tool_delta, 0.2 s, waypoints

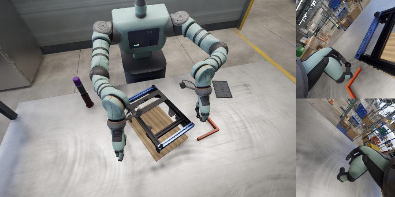R -116 576 216, 0 100 0, -6 0 -100, 17, tips 14 19 91, 14 60 91, 5 36 62. L 209 584 367, 0 100 1, -20 -1 98, 5, tips 15 -25 91, 15 -49 91, 6 -37 58. Base. Camera 744, -3 77 64, 100 4 0

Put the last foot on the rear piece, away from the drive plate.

R500500500500500500500t500501500i500500500m499500500 L519482502502500500497t500497499i501502499m500500501 B500500500
